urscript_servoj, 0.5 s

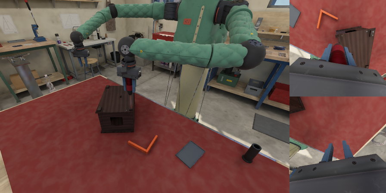R joints 93 65 -111 87 -88 72 -24, 801 -586 1041, 0 0 -100, 70 -71 0, 30. L joints 74 24 -79 85 73 -92 79, 865 15 1081, 3 1 -100, 34 -94 0, 37. Torso joints 861. Base. Camera 1266 454 1434, -63 -53 -56, -65 76 1
servoj([1.6248, 1.1340, -1.9342, 1.5115, -1.5336, 1.2518, -0.4146]) # right
rq_move(185) # right
servoj([1.2939, 0.4196, -1.3756, 1.4907, 1.2743, -1.6143, 1.3860]) # left
rq_move(170) # left
set_torso([0.861])
set_base([0.000, 0.000, 0.0000])

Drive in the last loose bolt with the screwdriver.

servoj([1.6242, 1.1328, -1.9338, 1.5095, -1.5319, 1.2519, -0.4160]) # right
servoj([1.2887, 0.4198, -1.3773, 1.4884, 1.2676, -1.6093, 1.3837]) # left
rq_move(255) # left
